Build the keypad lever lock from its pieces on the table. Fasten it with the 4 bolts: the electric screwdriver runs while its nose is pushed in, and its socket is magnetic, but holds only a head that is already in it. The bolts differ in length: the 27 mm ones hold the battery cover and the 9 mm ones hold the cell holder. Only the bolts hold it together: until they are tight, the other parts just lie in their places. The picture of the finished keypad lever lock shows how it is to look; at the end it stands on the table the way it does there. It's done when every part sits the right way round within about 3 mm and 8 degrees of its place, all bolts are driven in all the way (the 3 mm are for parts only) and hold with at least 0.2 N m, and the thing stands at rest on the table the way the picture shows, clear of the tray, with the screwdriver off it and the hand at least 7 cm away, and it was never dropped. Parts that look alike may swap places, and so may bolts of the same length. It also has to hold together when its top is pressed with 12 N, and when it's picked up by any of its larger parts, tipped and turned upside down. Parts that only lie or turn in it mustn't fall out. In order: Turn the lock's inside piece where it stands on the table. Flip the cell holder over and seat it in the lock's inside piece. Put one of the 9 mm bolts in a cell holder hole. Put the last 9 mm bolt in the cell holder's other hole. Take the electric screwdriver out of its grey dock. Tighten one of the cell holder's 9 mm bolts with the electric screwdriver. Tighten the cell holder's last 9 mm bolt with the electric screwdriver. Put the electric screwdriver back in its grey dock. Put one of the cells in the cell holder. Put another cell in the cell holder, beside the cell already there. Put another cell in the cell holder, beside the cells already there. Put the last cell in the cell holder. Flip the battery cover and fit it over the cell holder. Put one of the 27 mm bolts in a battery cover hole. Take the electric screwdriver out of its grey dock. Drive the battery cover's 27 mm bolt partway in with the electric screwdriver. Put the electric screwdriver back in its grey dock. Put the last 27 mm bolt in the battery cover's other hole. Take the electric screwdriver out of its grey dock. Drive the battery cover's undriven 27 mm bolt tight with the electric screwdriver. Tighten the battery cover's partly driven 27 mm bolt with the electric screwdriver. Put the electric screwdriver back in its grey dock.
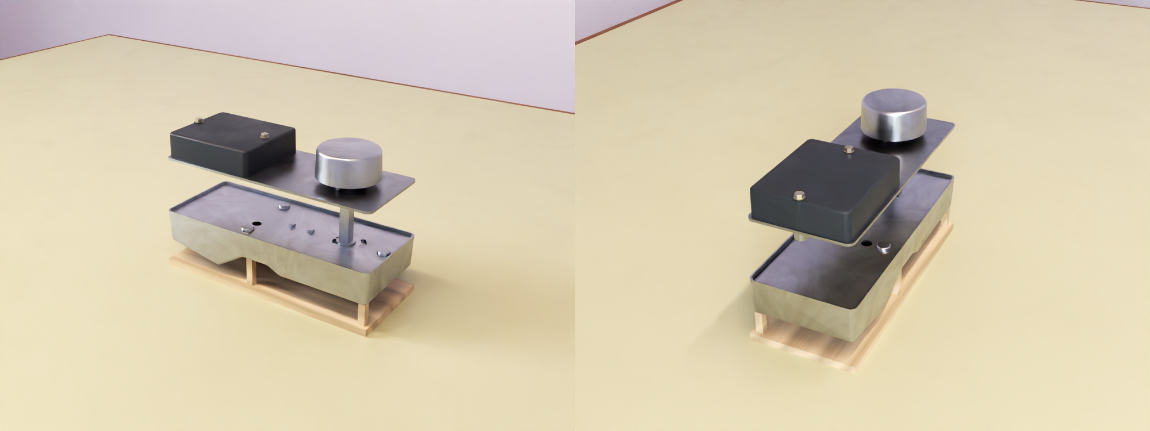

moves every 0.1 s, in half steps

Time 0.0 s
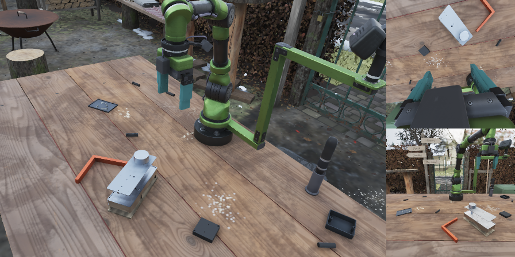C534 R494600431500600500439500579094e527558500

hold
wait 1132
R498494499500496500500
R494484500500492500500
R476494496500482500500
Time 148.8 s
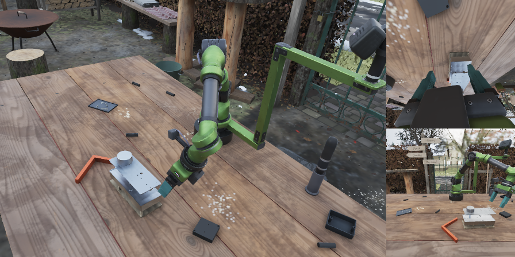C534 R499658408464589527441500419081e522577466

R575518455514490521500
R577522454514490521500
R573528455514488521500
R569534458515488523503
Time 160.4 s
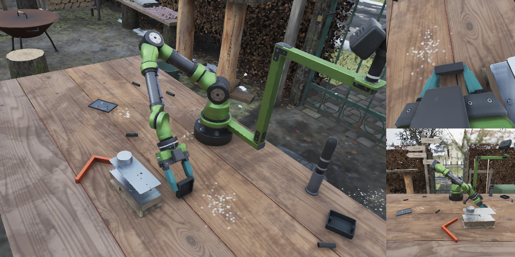C534 R506678428540576449421500439057e469594522

R500506500495502497500
R500502500
hold
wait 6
R500502500
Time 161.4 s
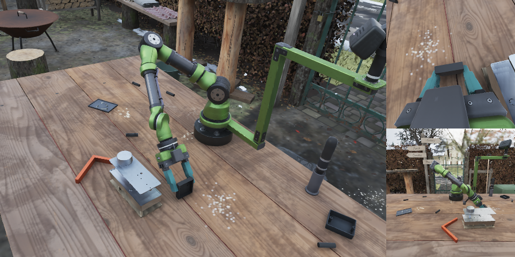C534 R506679428541574447420500439057e468596523

hold
R500502500
R500502500
R500504500
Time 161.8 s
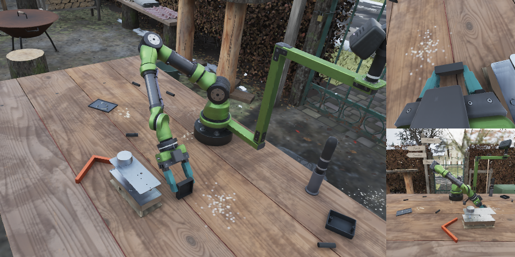C534 R506680428541574447420500439057e468596522

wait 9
R500502500
hold
R500502500
hold
R500504500
hold
hold
hold
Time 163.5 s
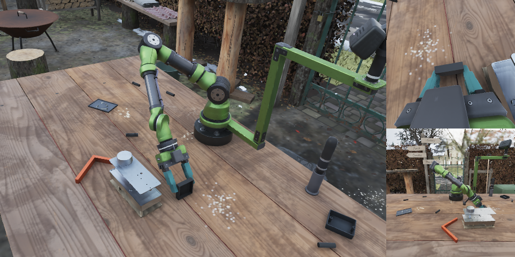C534 R506680428541574447420500439057e468596523

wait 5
Re502494493
hold
R500504500500500500521
hold
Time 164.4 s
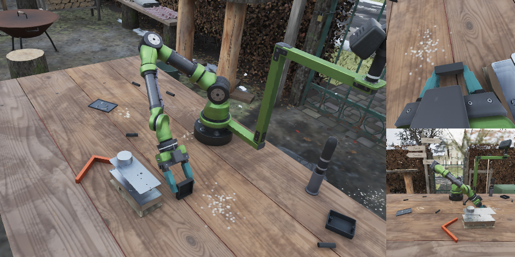C534 R506680428541574447420500439057e468595522

hold
hold
R500502500
hold
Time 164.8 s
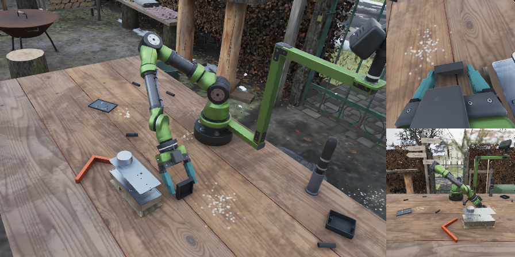C534 R506681428541574447420500439078e468596522

hold
hold
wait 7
R500502500505500503500
R500504500513500509500
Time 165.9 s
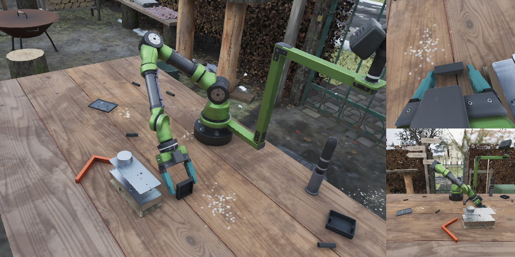C534 R506681428539576449420500439078e469594521

R500506500520500513500
R500508500526500518500
R500506500529500521500
R500506500529500523500
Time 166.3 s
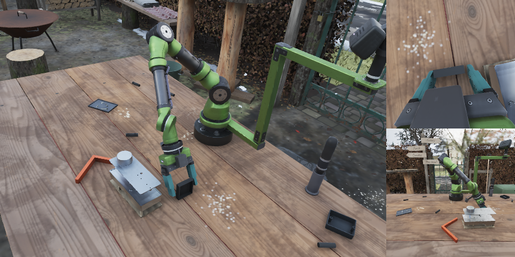C534 R506682428528589465420501439078e478582508

R500506500529500523500
R500504500529500523500
R500502500529500523500
R498502501529500523500
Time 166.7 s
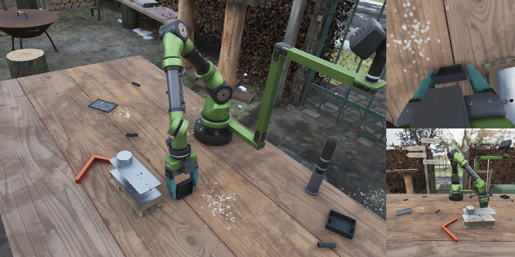C534 R506683428513598483420500439078e491575494

R498504501529500521500
R500504500529500521500
R500502500529500523500
R499500502529500523500
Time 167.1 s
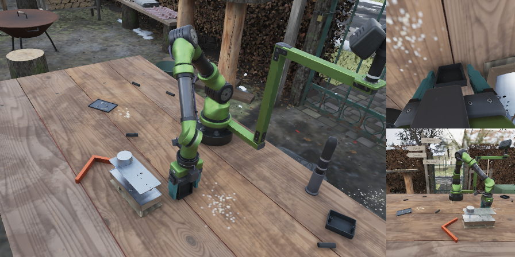C534 R506684428495600508420500440078e499575482

R499500502529500523500
R500500500529500521500
R500500500529500521500
R500498500529500523500
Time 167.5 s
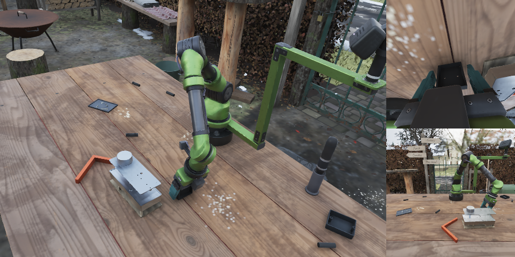C534 R506684428479593529420501440078e505579471

R500498500529500523500
R500498500529500521500
R500498500529500521500
R500496500529498523500
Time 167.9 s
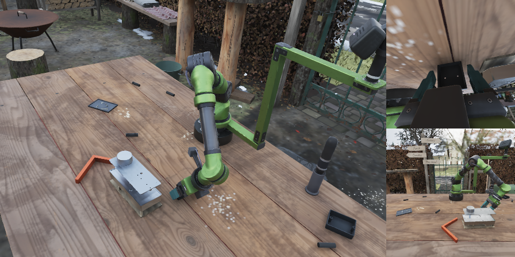C534 R506683428464580548420500440078e513586460

R500496500529498523500
R500496500529500523500
R502496499529500523500
R503494497529500521500
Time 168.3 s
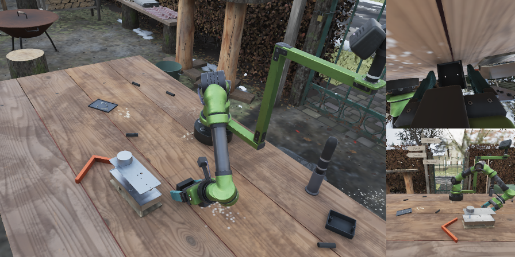C534 R506682428452560564420500439078e523596451

R501494498529500521500
R502494499529500523500
R504494499529500521500
R503496497523500516500
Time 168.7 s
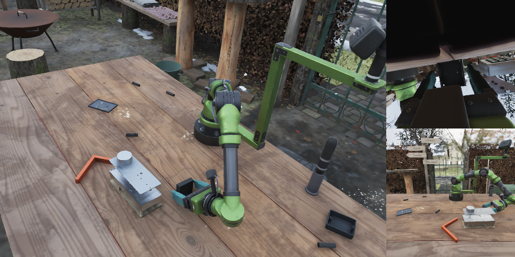C534 R507681427444537574420501440078e534607444

R503496497516500512500
hold
hold
hold
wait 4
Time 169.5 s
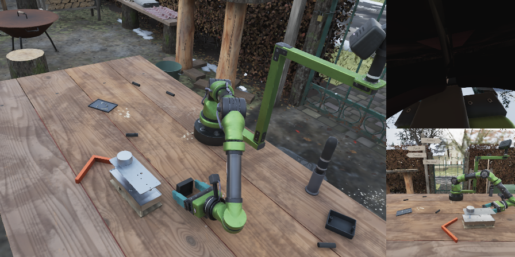C534 R507680427443531576420500440078e538612443

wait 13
R500500500500500500460
R500500500500500500460
R500500500500500500460
hold
R500500500500500500460
R500500500500500500460
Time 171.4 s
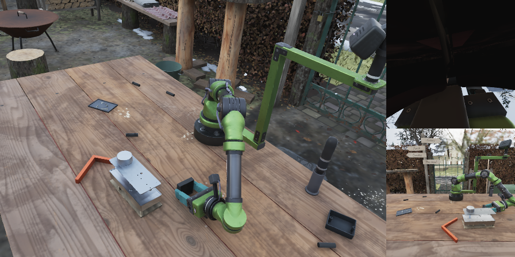C534 R507680427443531576420500440057e538612443

R500500500500500500490
R500500500500500500490
R500500500500500500490
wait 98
R498494501
R498478501498502499500
R500460500493508496500
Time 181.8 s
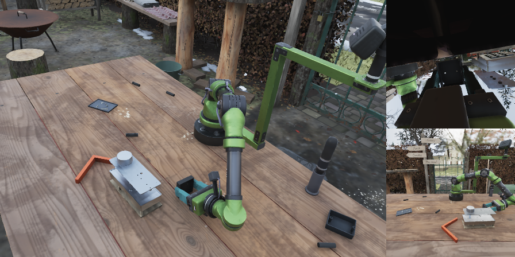C534 R507677427444533576419500441057e538610443

R500446500487516491500
R498440501482522488500e465444524
R494444500478524487500
R491452498478526487500
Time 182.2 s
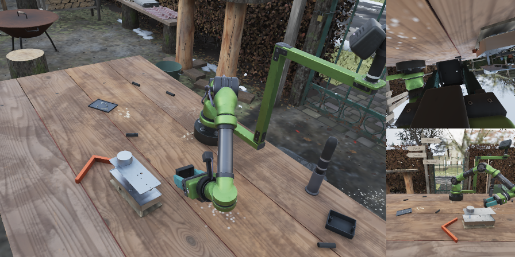C534 R506665427460548578411500454057e531598448

R489460497476526488500
R486464495476526490500
R486468495477526492500
R484472494475524492500
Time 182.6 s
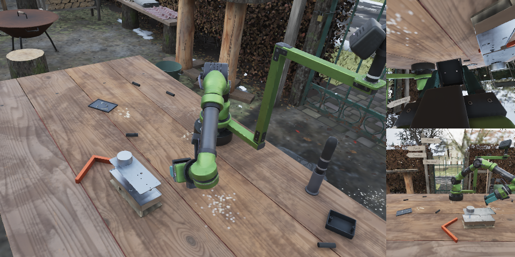C534 R503657426479565574404500473057e524590454

R482476495474524495500
R480478495474526495500
R479480493474526497500
R481482493474524497500
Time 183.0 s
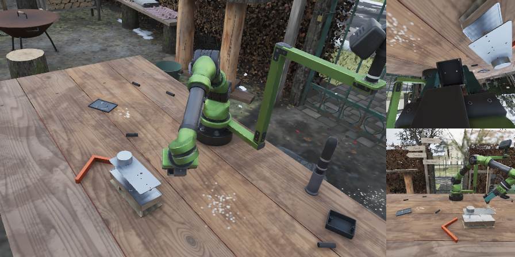C534 R499652425495579562400500492057e517584461

R481486493475524499500
R479488491473524501500
R479488491473526501500
R479490491473526501500
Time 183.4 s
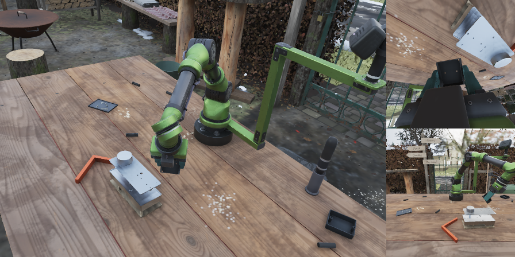C534 R494650423505589545401500511057e513578468

R478492489474524503500
R476492490474524505500
R476494490475524507500
R475496490475526507500
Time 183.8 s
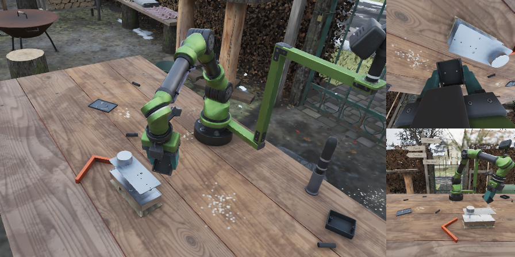C534 R490648420508596525404500529057e511573475

R475498492475526509500
R475500492475524509500
R475502490476524511500
R475504490477524513500
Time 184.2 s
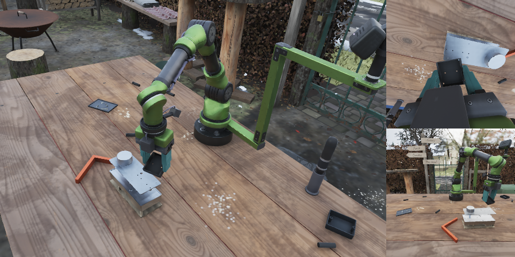C534 R484649418504600506412500547057e512569482

R475506492477524513500
R475508492477526515500
R478512494479526516500
R479514493479524516500
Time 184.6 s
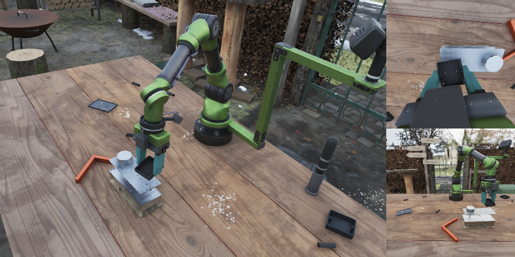C534 R479650417494599492421500561057e515565487

R479520493480524518500
R482522495482522517500
R489522497485518514500
R496518499490514509500
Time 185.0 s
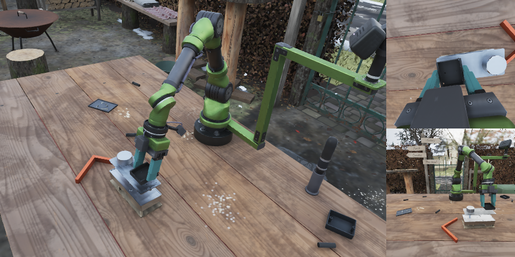C534 R475656416479596480433500574057e518564489

R498510501
hold
R500500500501500502500
hold
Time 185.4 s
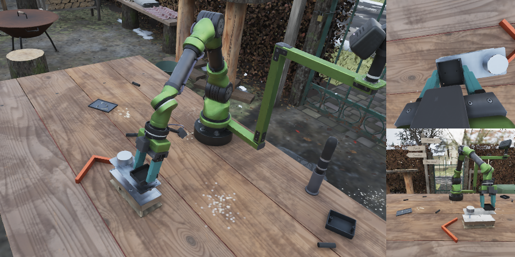C534 R475656416477595480434500576057e519564488

R500500500500500500500
hold
hold
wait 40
R500506500
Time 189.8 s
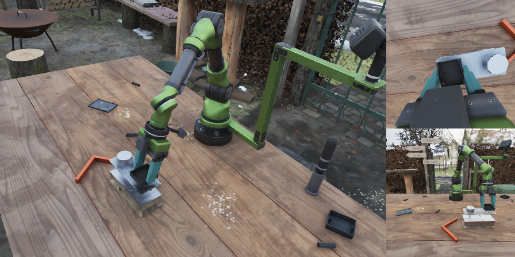C534 R475656416477595480434500576057e519564488

R499516498
R501518498
R502512499
hold
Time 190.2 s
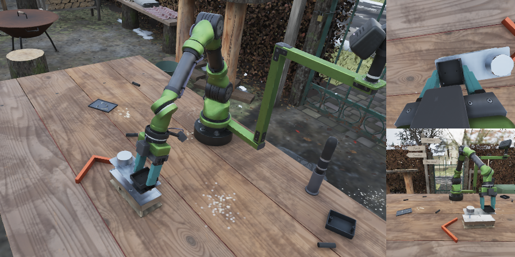C534 R475659416477595480434500576057e518564487

hold
R500502500
hold
R500504500
hold
